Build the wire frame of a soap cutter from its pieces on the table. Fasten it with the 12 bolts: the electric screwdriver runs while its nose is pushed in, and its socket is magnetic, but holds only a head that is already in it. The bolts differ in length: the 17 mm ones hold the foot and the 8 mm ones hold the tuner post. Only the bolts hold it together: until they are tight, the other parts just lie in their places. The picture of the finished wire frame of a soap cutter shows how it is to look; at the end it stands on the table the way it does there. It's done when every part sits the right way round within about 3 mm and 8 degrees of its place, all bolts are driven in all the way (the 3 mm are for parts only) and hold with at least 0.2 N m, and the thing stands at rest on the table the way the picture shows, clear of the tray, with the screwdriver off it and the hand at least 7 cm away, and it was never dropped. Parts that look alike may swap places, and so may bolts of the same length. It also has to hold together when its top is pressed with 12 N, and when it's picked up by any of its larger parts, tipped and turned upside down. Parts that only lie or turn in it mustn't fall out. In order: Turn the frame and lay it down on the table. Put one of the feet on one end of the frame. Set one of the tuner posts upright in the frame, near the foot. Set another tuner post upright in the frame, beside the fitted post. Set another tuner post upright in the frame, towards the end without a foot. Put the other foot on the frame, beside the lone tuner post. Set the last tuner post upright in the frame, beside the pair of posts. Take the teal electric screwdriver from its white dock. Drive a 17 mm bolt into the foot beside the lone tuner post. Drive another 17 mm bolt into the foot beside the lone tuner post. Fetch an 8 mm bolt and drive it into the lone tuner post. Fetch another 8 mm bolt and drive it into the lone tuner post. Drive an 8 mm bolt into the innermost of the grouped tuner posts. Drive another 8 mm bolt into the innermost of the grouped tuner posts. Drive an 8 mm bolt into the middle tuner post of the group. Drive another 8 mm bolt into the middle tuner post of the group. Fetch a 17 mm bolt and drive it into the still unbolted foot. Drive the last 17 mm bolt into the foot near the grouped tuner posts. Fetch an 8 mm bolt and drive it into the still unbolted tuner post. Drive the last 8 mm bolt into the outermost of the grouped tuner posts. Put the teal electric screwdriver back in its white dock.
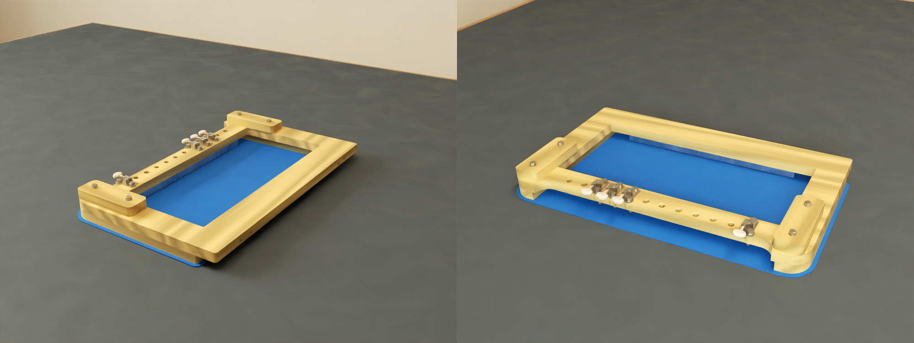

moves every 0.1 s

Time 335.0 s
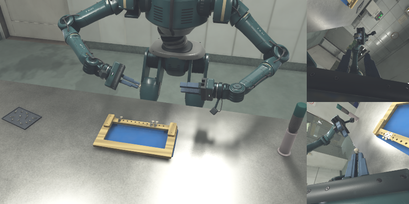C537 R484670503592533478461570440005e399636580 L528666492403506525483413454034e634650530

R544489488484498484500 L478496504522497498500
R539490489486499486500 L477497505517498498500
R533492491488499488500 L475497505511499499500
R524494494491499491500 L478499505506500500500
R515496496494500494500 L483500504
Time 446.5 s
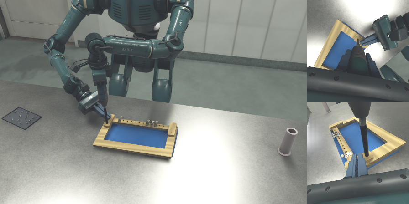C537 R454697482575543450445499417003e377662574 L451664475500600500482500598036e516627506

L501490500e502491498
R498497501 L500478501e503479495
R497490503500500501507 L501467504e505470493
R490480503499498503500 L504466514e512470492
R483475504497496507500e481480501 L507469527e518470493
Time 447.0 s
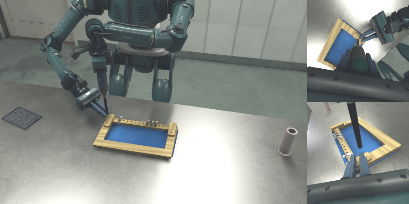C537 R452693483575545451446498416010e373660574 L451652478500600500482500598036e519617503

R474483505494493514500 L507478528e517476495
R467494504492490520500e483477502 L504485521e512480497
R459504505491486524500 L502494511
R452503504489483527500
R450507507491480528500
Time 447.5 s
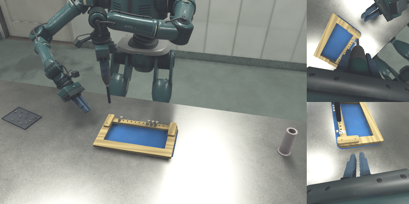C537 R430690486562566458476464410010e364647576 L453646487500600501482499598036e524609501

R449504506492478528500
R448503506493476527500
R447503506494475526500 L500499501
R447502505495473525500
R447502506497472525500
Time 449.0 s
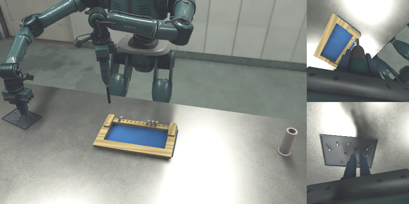C537 R359700493501600498598499480010e360631566 L453646487500600501482499598036e524609501

R499511500500500501500
hold
hold
hold
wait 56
R500501500
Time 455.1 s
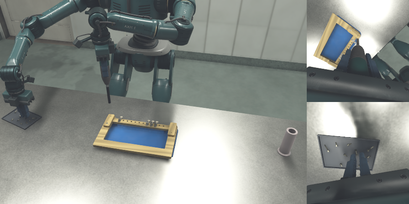C537 R358703493500600498598500480010e361632565 L453646487500600501482499598036e524609501

R499503500
R499504500
R499505500
R499505500
R500504500
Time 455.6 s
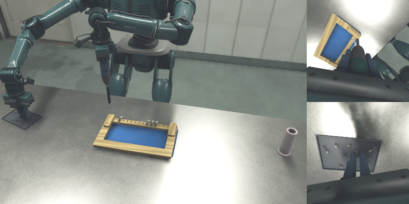C537 R358705493500600498598500480010e362632565 L453646487500600501482499598036e524609501

R500503500
hold
hold
R500500500500500500497
hold
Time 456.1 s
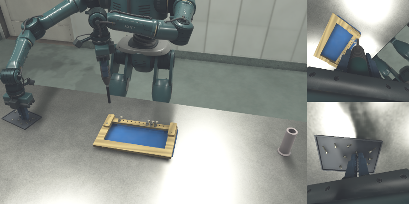C537 R358706493500600499598500480004e362633565 L453646487500600501482499598036e524609501

hold
R500500501
R501500502
R500500503
R500501502
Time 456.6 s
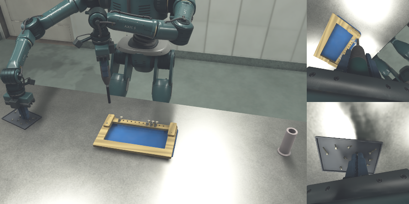C537 R358706494500600498598500480004e361633565 L453646487500600501482499598036e524609501

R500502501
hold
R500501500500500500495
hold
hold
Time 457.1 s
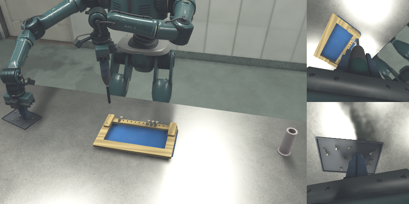C537 R358707494500600499598500480002e361633565 L453646487500600501482499598036e524609501

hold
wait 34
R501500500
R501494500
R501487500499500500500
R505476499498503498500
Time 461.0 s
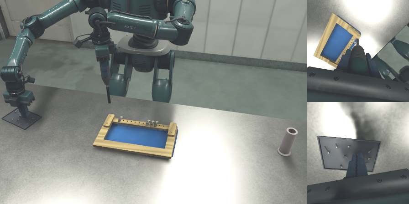C537 R358704494500600498598500481002e360632566 L453646487500600501482499598036e524609501

R511471500498507496500
R521478500496513491500
R529491500494519487500
R535498500494522484500
R539498499494523482500
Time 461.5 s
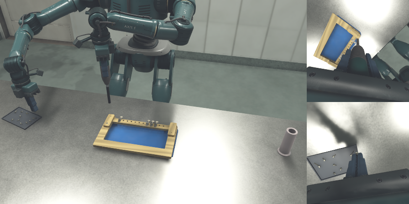C537 R373696494519597486585477452002e356631573 L453646487500600501482499598036e524609501

R539498499495524481500
R539498499497523480500
R539497499498522479500
R539497499499522478500
R539497499501521477500
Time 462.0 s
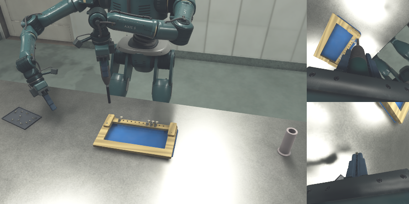C537 R395694493545584468542449425002e355636581 L453646487500600501482499598036e524609501

R538497499502520476500
R538497499503519476500 L500499500500497500500e502495500
R538496499504518475500 L500499500500494500500
R539496500504516474500 L500499500500490500500e503491500
R539497501505515474500e505519507 L500500500500484500500
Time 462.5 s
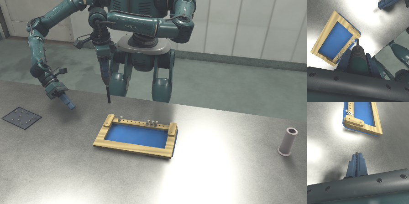C537 R417692493566560455489448415002e358642586 L453646487500600501470499595036e525607501

R538496501507514474500 L500499500500478500500e502496500
R537496501508512473500e509525506 L500500500500473500500
R536493500508511472500 L500497499499469500500e501496500
R537496502509509472500 L500500500500467500500
R535494500508507473500 L500497499500469501500
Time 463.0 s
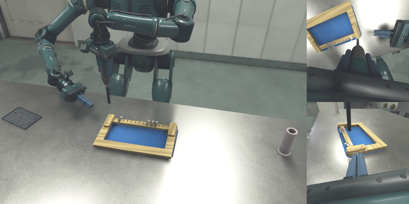C537 R437689493579530447452479415002e364655589 L453646487500600500425500566036e525606501

R534496500508506475500 L500499500500471500500
R533497495506504481500 L500499500500477500500
R534498489504502487500 L500500500500482500500
R528500487502501494500 L500502500500489500500
R519500490 L500504500500495500500
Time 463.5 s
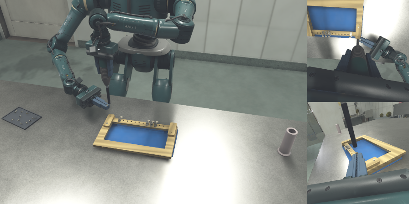C537 R453688489582514445445500417002e377666586 L454647487500600500407500537036e525607501

R508500495500500500500 L500503501
R502500498
R500499500 L500499500500500500500
hold
hold
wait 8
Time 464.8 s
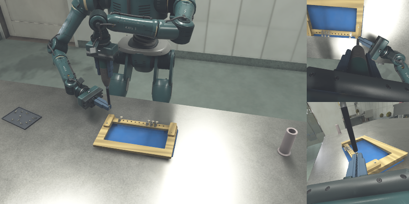C537 R454687488582514445445500417002e378666585 L454648487500600500407500537036e525608501

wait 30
L500499500
L499500500
L499501500
L500502500
L500501500
L500500500
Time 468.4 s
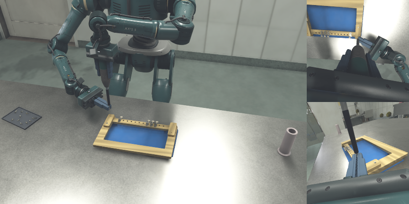C537 R454687488582514445445500417002e378666585 L453649487500600500407500537036e525608501

L500500500
hold
L500500500
hold
L500500500
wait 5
Le495521502
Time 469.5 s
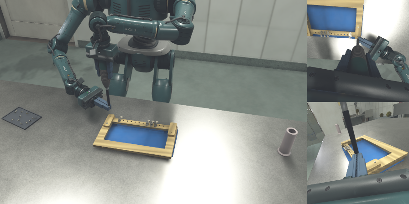C537 R454687488582514445445500417002e377666585 L453649487500600500407500537036e525609501

hold
hold
R500499500
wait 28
L500500500500501500500
L500500500500506500500
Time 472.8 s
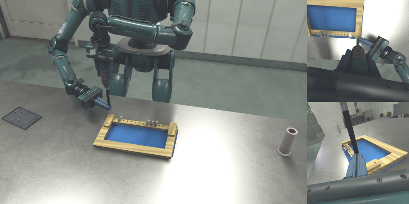C537 R454688488582514445445500417002e378667585 L453649487500600500407500537036e524614502

L500500501500511500500
L500500501500515500500
L500500500500518500500
L500500500500518500500
L500500500500518500500
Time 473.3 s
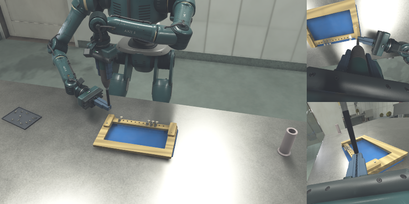C537 R454688488582514445445500417002e378666585 L453649487500600500421499561036e524614502

L500499501500519500500
L500500501500518500500
L500500500500518500500
L500500500500518500500
L500500500500518500500
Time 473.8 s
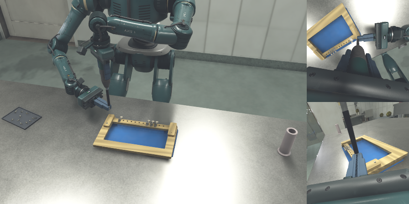C537 R454688488582514445445500417002e377666584 L453649487500600500447499585036e524613502

L500499500500519500500
L500499500500519500500
L500499500500517500500
L500500501500514500500
L500500501500510500500
